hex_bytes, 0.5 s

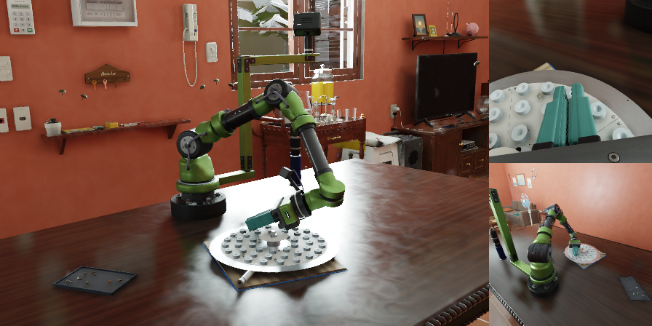R 6 421 1214, -89 40 21, 23 0 97, 6. Camera 1228, -1 21 98, 100 3 0

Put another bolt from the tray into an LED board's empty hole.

7EA80B80E800800800FF1
